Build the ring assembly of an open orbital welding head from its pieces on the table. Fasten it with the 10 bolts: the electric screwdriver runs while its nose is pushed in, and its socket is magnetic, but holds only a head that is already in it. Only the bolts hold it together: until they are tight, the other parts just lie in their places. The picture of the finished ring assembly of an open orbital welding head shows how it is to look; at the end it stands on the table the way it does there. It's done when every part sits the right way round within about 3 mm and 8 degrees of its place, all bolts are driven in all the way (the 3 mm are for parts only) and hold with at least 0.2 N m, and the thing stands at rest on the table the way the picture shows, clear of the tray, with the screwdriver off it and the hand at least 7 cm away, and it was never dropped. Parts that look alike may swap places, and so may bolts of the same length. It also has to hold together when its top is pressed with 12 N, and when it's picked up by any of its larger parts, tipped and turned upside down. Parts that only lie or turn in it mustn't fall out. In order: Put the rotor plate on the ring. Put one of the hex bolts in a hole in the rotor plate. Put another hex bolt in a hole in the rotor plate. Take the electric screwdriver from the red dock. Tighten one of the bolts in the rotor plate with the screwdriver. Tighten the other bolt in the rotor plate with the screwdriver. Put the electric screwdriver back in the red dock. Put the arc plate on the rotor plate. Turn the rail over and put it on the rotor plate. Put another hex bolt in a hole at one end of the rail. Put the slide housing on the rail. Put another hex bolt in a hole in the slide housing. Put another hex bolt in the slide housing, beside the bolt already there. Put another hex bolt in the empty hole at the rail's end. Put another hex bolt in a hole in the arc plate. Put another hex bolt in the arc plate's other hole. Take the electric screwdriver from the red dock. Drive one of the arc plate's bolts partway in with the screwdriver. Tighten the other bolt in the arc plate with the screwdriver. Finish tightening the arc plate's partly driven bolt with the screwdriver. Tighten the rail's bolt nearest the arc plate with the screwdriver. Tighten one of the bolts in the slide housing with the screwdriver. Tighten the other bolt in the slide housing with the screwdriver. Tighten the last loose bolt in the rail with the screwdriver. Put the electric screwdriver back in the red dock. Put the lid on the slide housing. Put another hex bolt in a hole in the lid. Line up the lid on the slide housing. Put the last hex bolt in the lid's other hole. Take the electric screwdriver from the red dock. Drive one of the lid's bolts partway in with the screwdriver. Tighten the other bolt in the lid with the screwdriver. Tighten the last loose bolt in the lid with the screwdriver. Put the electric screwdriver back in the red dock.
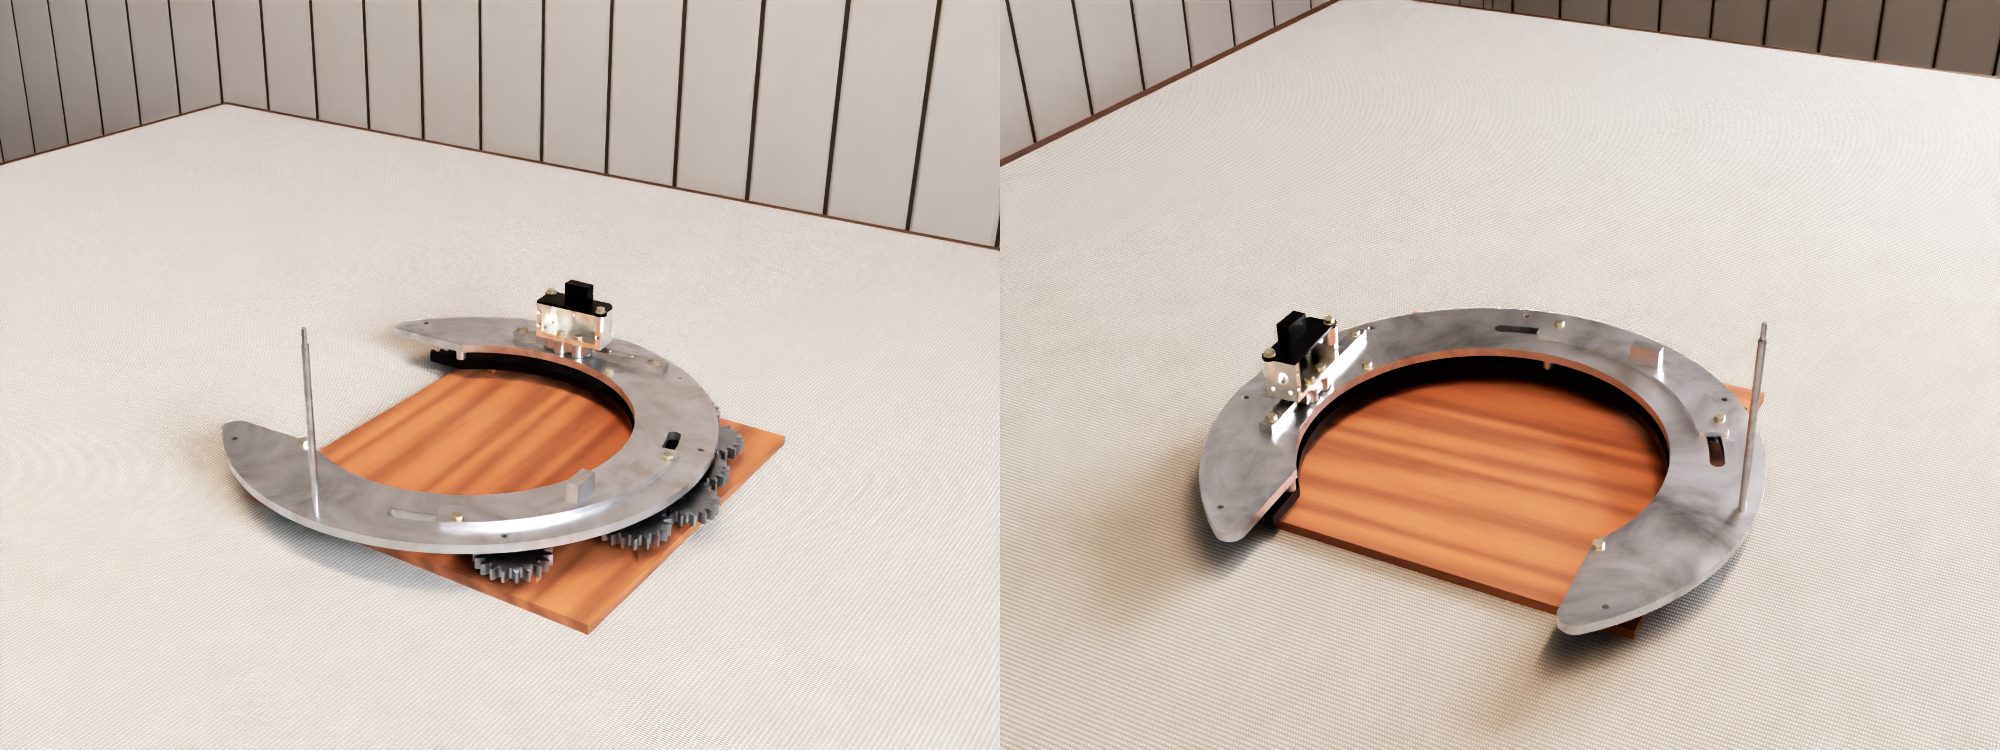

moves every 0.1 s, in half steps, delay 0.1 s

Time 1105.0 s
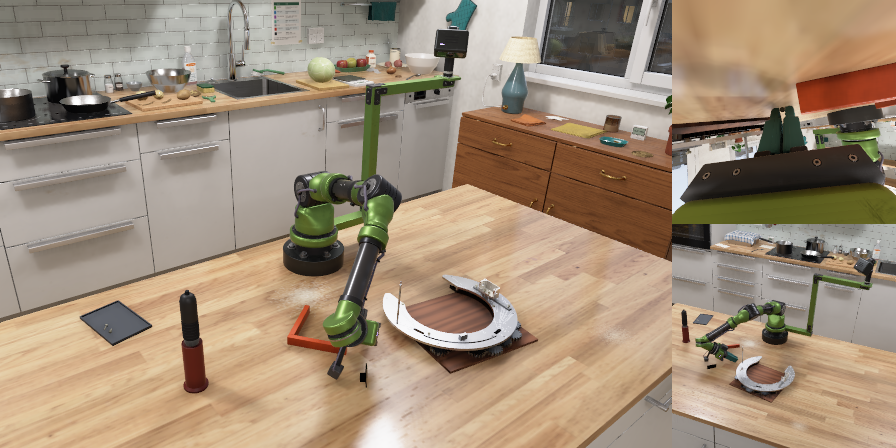C525 R520682505524558578405500530006e525608524

hold
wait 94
R498500500
R498492496
R499478490500498500500
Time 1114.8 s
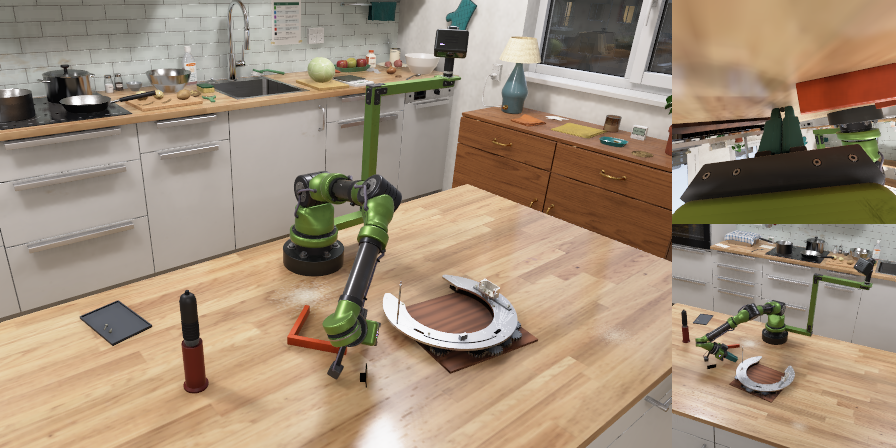C525 R520682505524558578405500530006e525608524

R503466484494486502500
R513460483488472503500
R523462486484458503500
R527468488482452501500
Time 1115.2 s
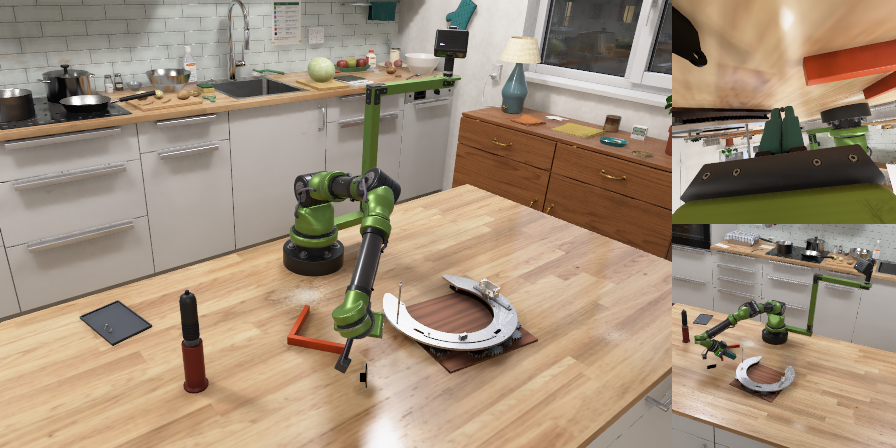C525 R521675502515562577402500519006e525604526

R529474490482450501500
R529478492480448498500
R531484494480448496500
R534490497480450494500
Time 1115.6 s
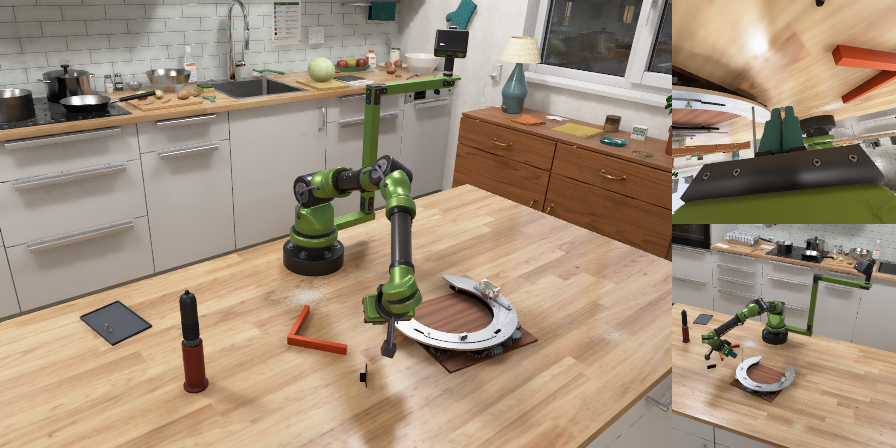C525 R527669499487573567402500481006e532599533

R538492497481450492500
R539492495483448491500e521470546
R539494495483448489500
R542496497483450487500
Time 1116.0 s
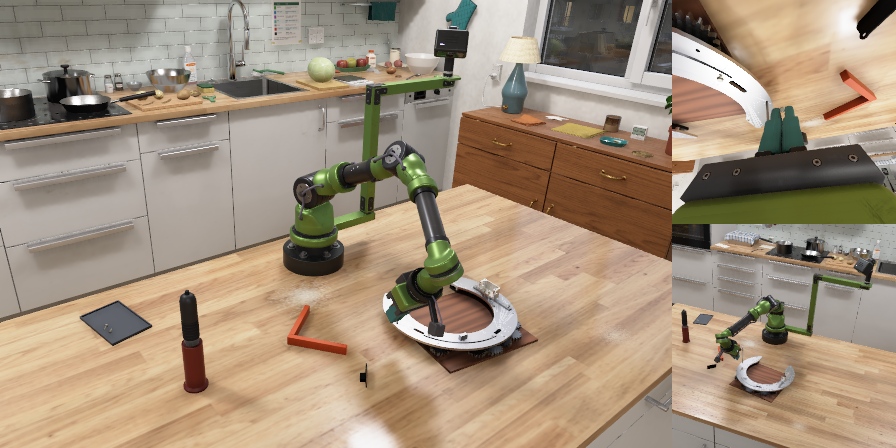C525 R535667498468582547417500444006e539593543

R542498497485450485500
R542500495487448483500
R542500497489448483500
R540500499491450481500
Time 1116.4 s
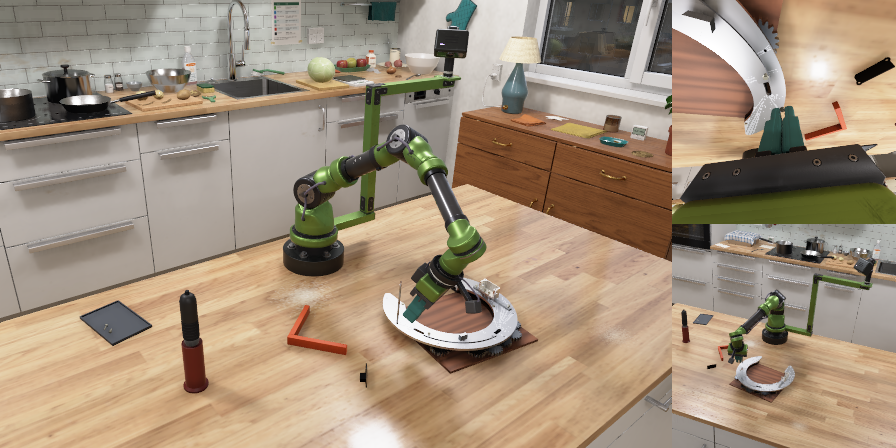C525 R544666497464591523445500416006e541587553

R540500497494450479500
R540500497496450480500
R538498497496450480500
R538498497498448480500
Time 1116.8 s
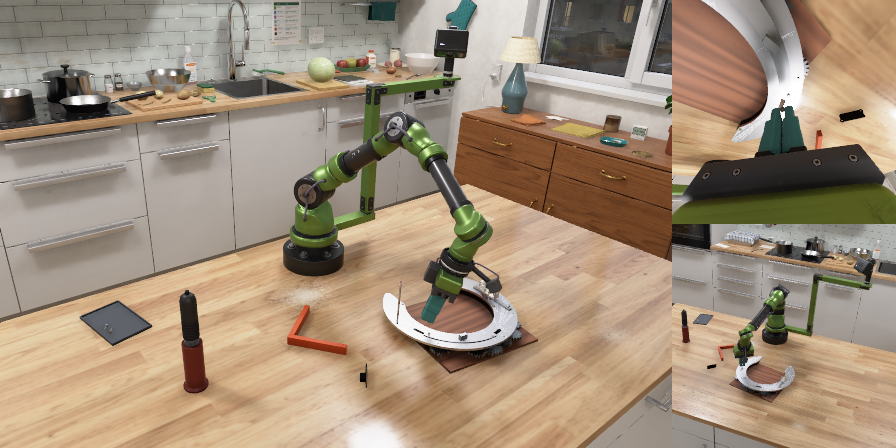C525 R554666497473596505482500402006e539580559

R538500497502448480500
R537500495504450480500
R537500495504450480500
R537500495506450480500
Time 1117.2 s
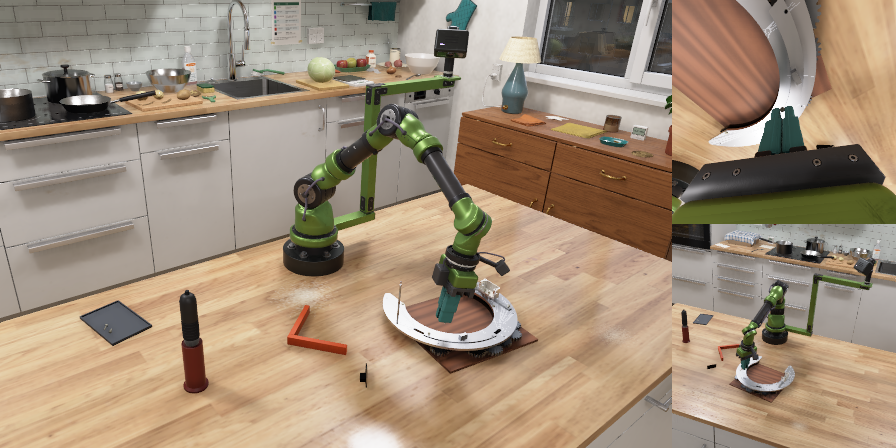C525 R562666496487599498521500402006e535576559

R537500495510450481500
R537498495512448481500
R538500497511448483500
R539502495513450485500
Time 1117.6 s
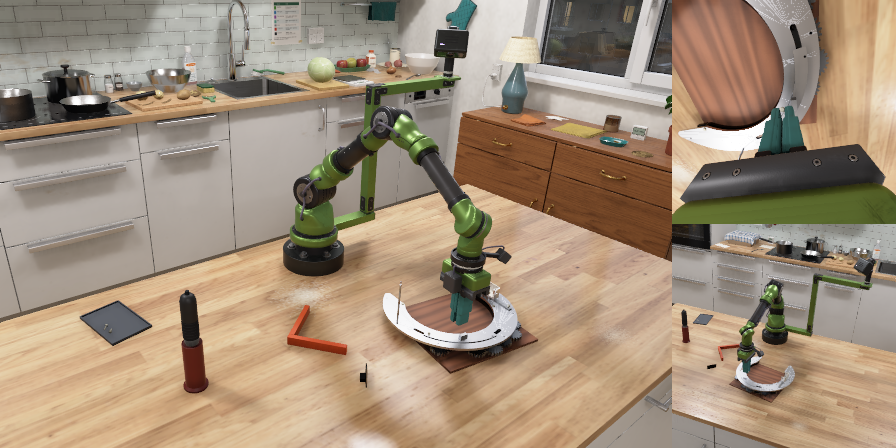C525 R570666495502600502558500418006e531576553

R537502495515450485500
R537502495517448487500
R536502497517448489500
R534502499517452489500
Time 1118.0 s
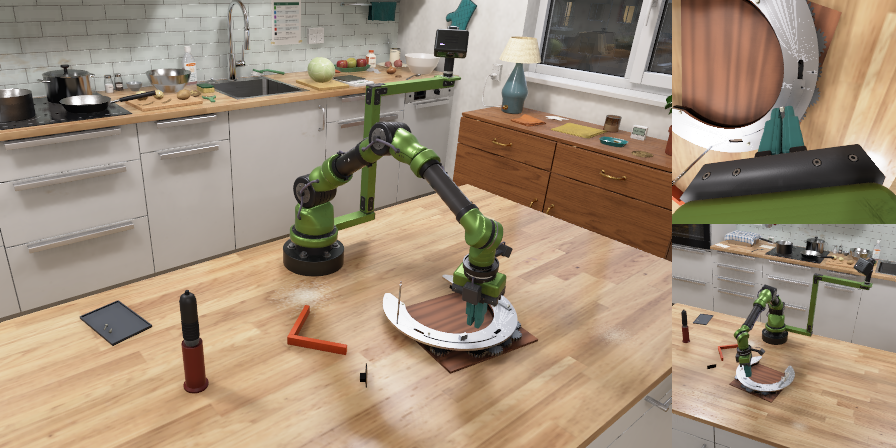C525 R579667494510598516585501447006e531584544

R532504498517456491500
R528508498514460495500
R524514498512468497500
R518520497510476499500
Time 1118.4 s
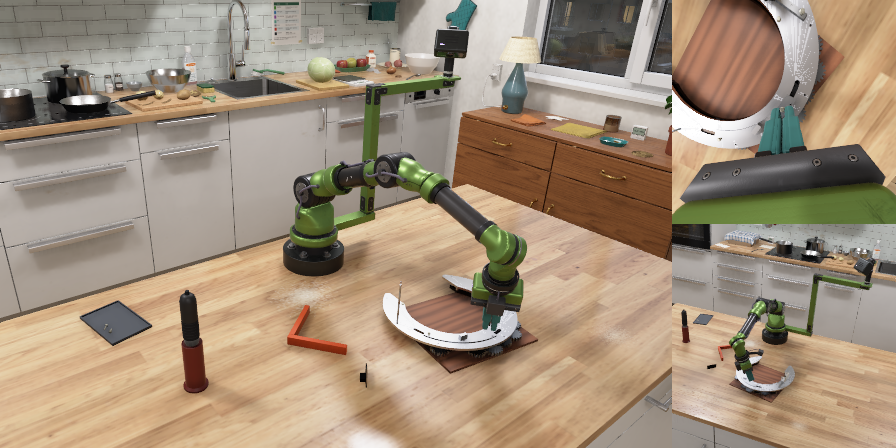C525 R586668493507595532598500479006e534599535

R510522499506486498500
R504520500
R500512500
R500506500
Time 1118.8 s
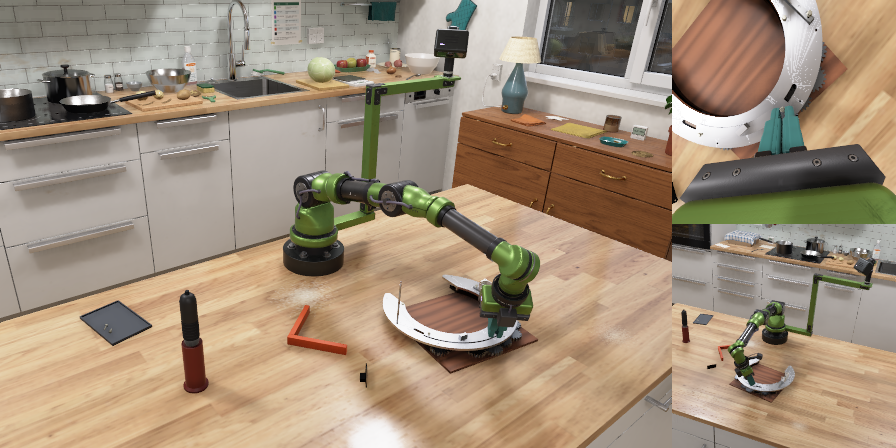C525 R588672493504593537600500490006e537612531

hold
hold
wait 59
R500502498
R500504498
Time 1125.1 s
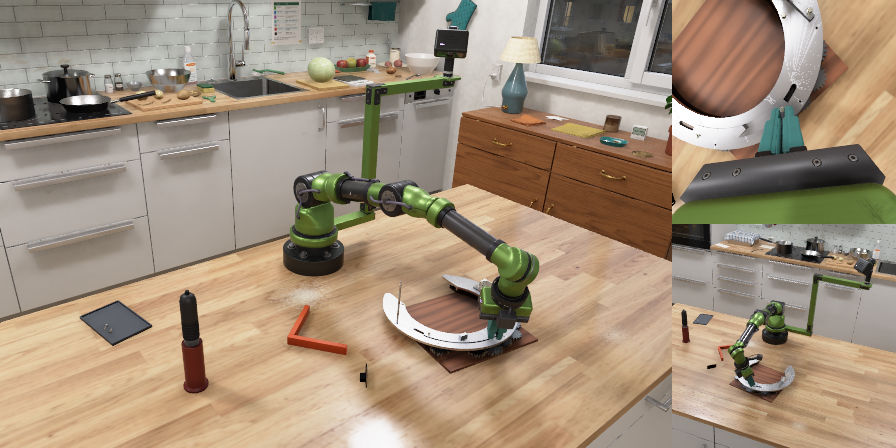C525 R588673493504593537600500490006e537612531

R498506500
R500506500
R500504498
hold
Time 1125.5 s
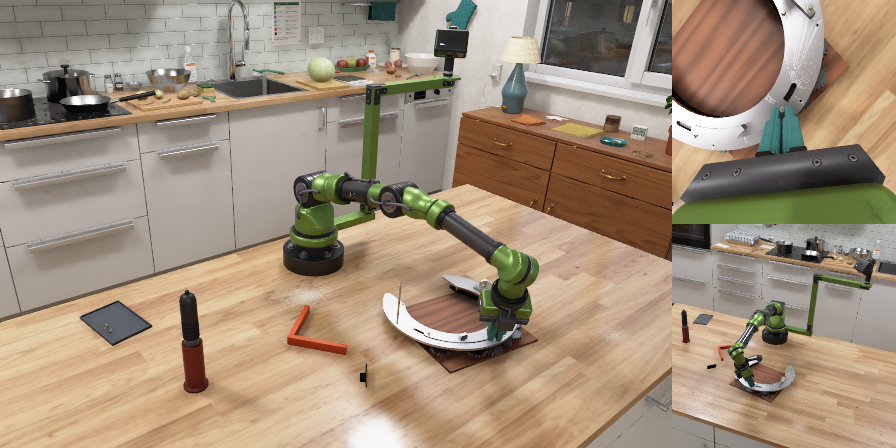C525 R588674493504593537600500490006e537612531

hold
R500502500
R498504502
hold
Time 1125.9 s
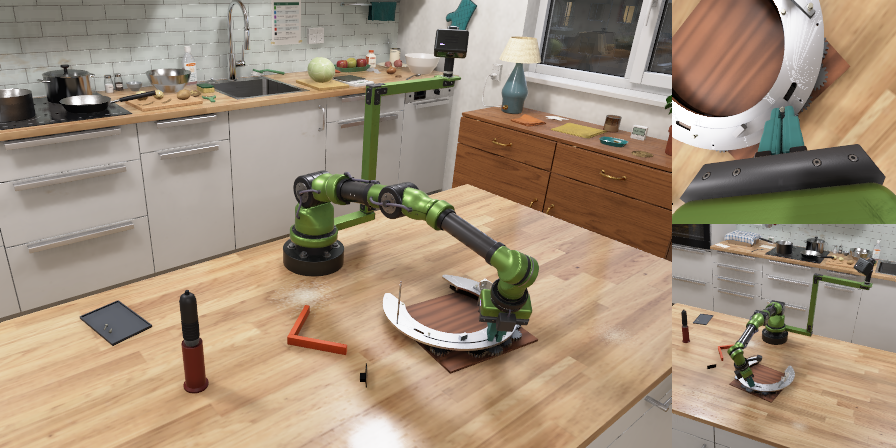C525 R588674492504593537600499490006e537613531

R498504500
R500500498
R502500498
hold
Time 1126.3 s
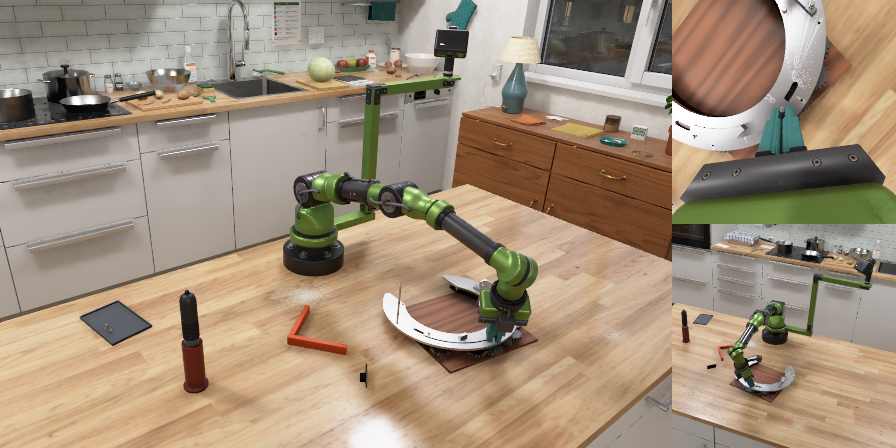C525 R588675492504593537600500490006e537612531

R502500500
hold
hold
R500502500
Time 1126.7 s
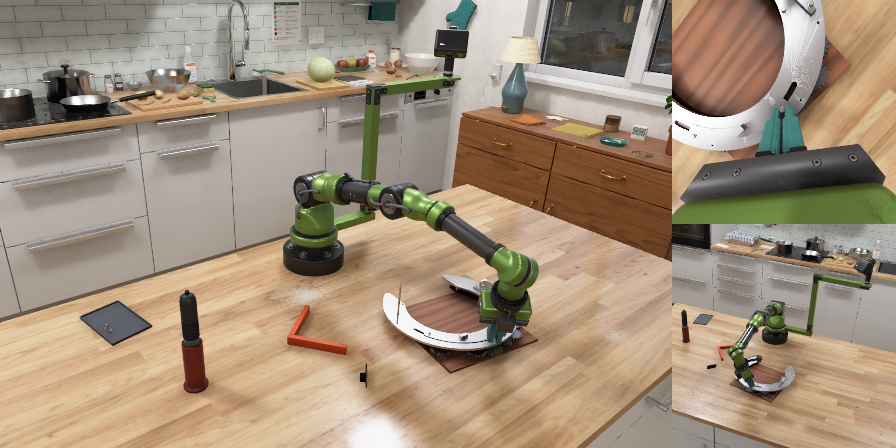C525 R588675492504593537600500490006e537613531

hold
hold
hold
hold
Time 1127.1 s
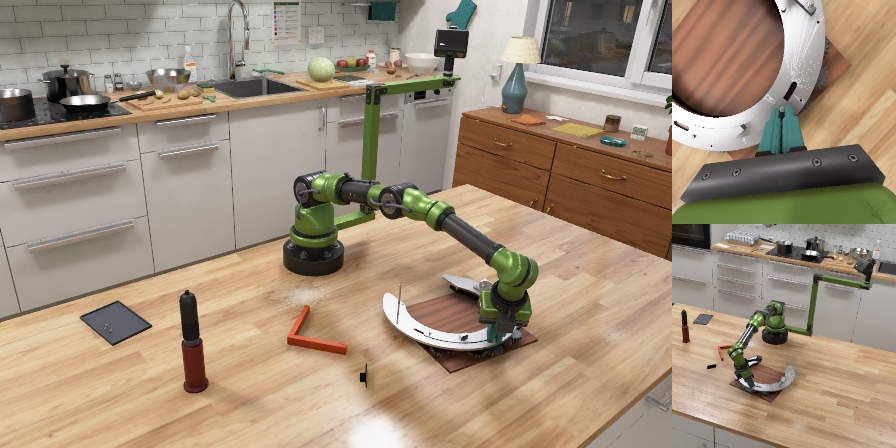C525 R588675492504593537600500490006e537613531

hold
hold
hold
hold
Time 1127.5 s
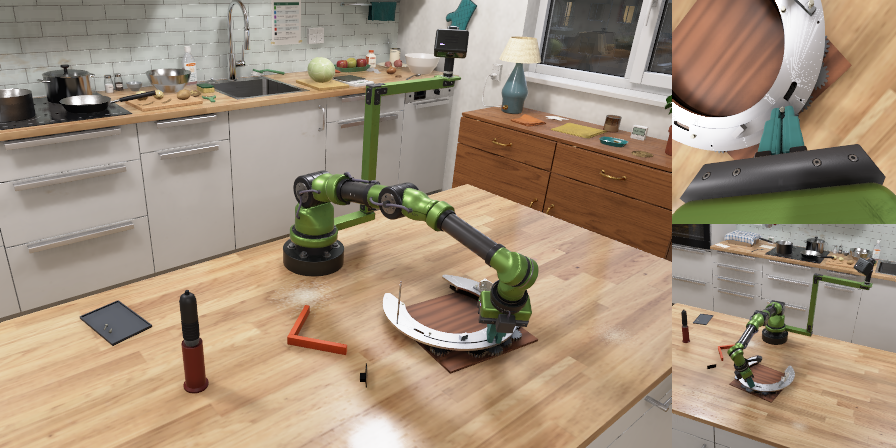C525 R588675492504593537600500490006e537613531

hold
hold
hold
hold
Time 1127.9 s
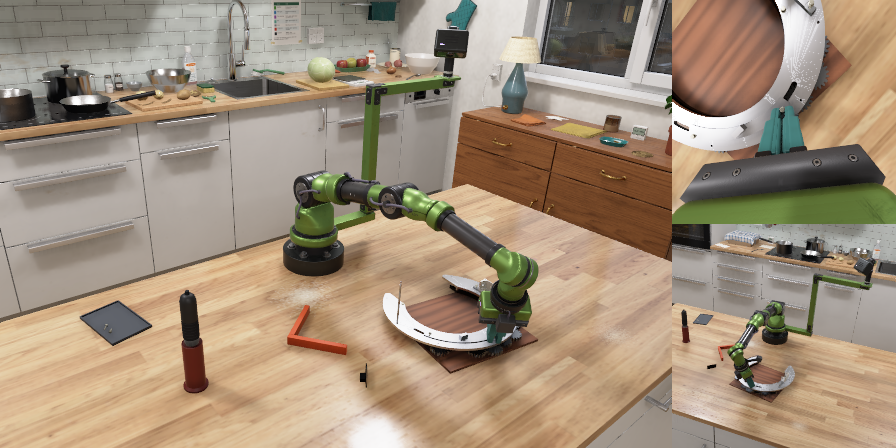C525 R588675492504593537600500490006e537613531

hold
hold
hold
hold
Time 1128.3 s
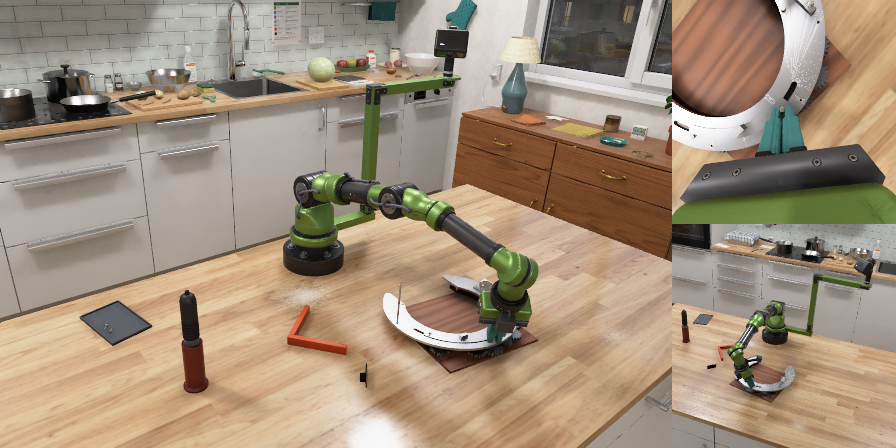C525 R588675492504593537600500490006e537613531

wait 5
R500500500500500500514
R500500500500500500504
hold
hold
hold
hold
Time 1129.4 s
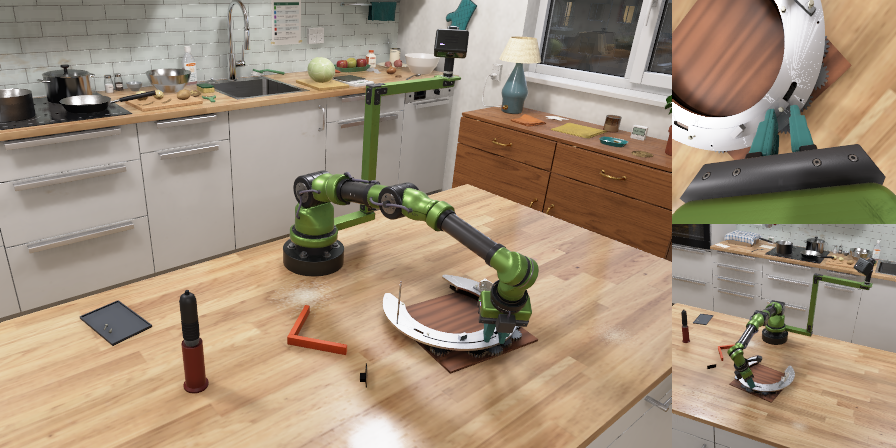C525 R588675492504593537600500490016e537613531

hold
hold
hold
hold
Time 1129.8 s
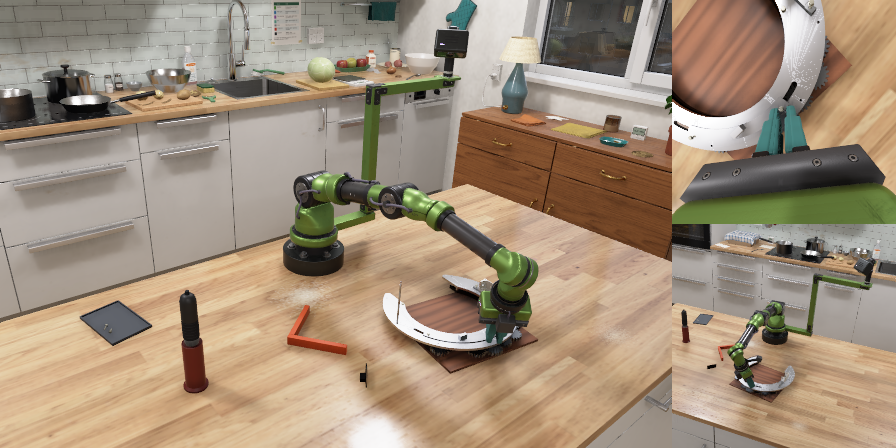C525 R588675492504593537600500490010e537613531

hold
hold
hold
hold
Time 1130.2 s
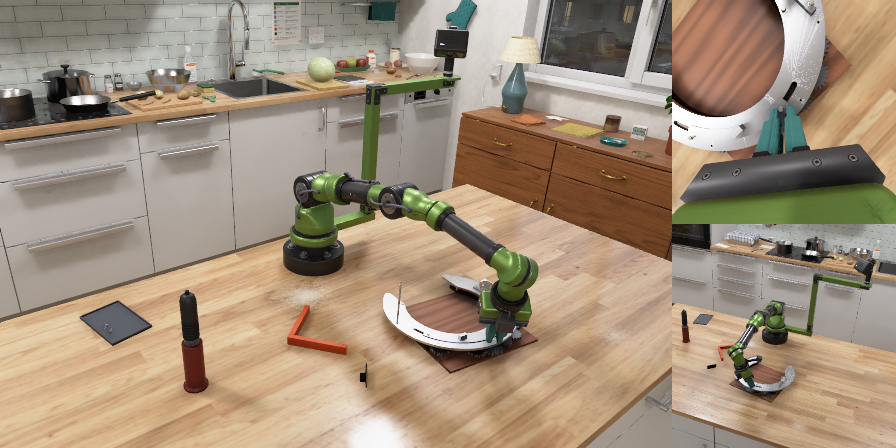C525 R588675492504593537600500490010e537613531

hold
hold
hold
hold
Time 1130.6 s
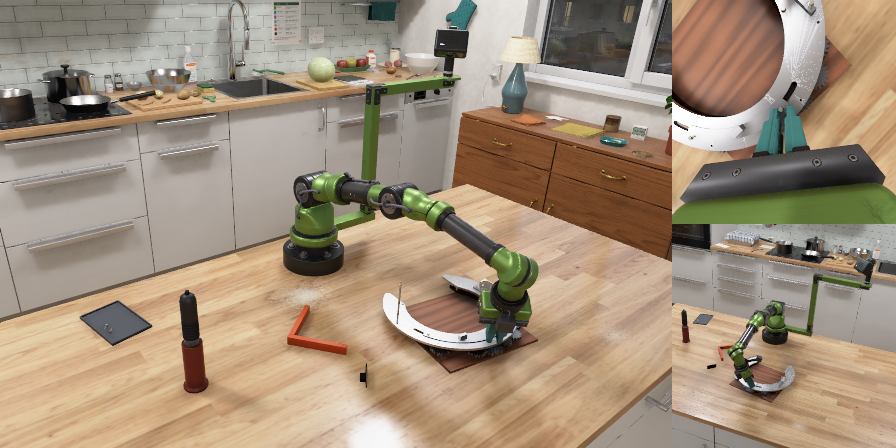C525 R588675492504593537600500490010e537613531

hold
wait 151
R498494498
R496484496
R485474491498500502500
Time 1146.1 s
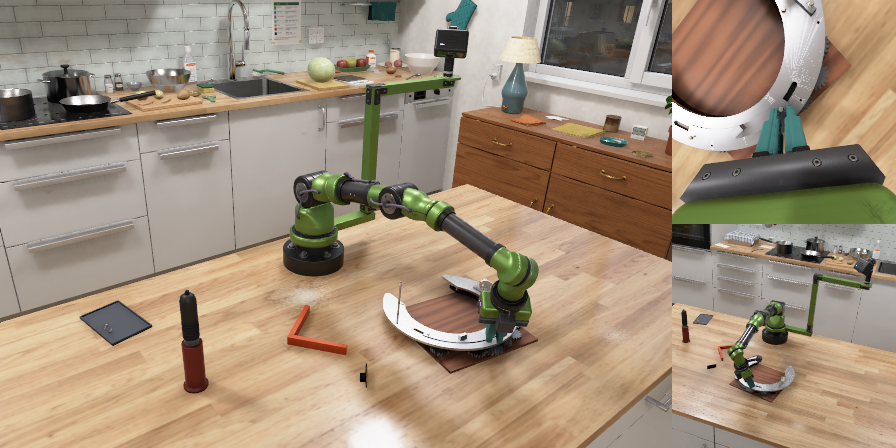C525 R588674492504593537600500490010e537613531

R459466487496502502500
R435464483494504500540
R421466482492504499540
R413470479492504501540
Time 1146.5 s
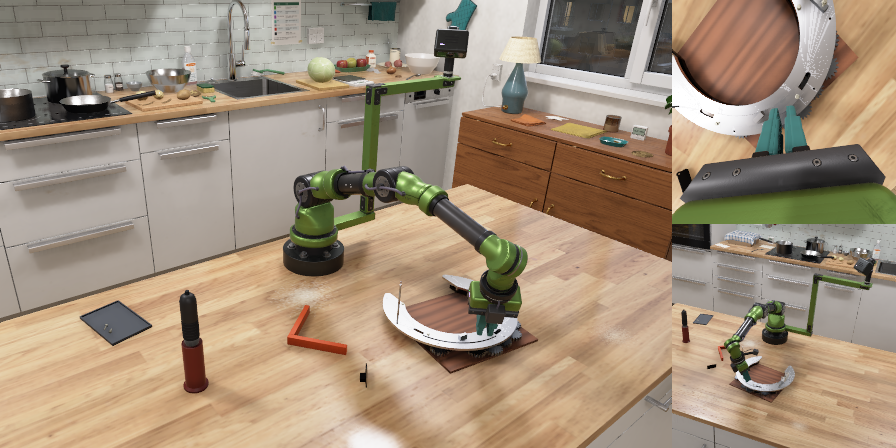C525 R580667490504594534599500489010e532601532

R409470481492504503540
R409472481490506503500
R411474481490506501500
R411474481492504501500
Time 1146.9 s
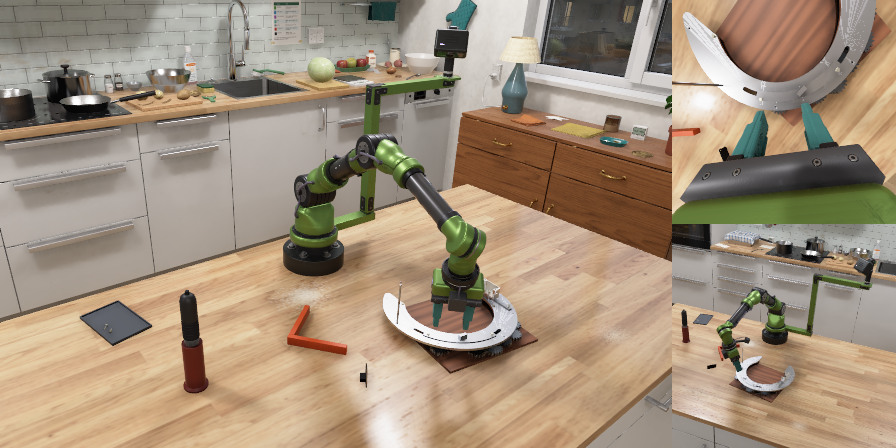C525 R560661485505596527599500485052e522585536

R411474481492504503500
R411474481492504503500
R409474483492504503500
R407472483492506503500
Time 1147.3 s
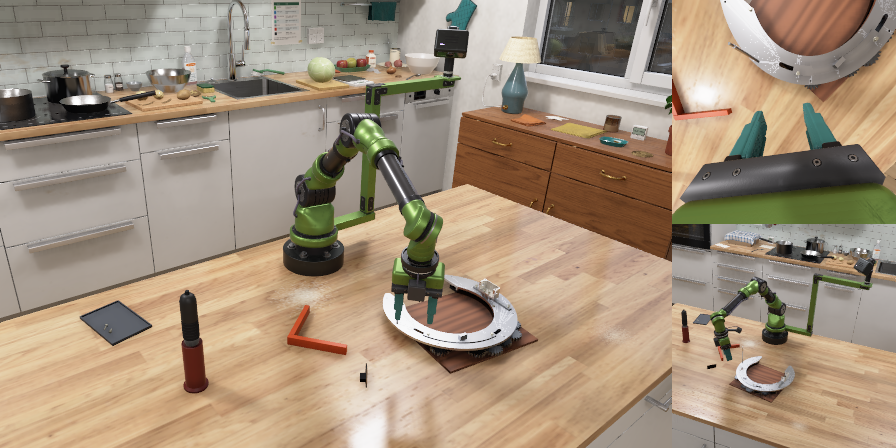C525 R540655481504598520598500481052e512576540

R409474483490506501500
R409474483490504501500
R405474481492504503500
R405474481492506503500
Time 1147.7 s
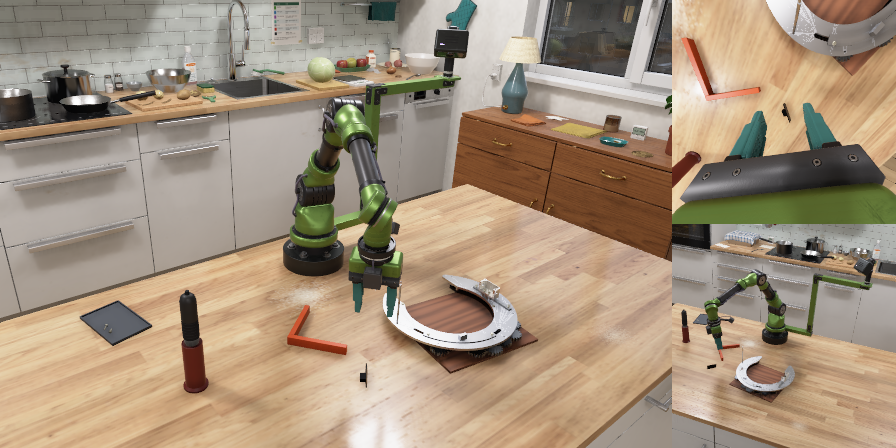C525 R519649478504599513597499478052e504569544

R407474483492506503500
R411476481492504503500
R413474479492504503500
R411474479490506503500
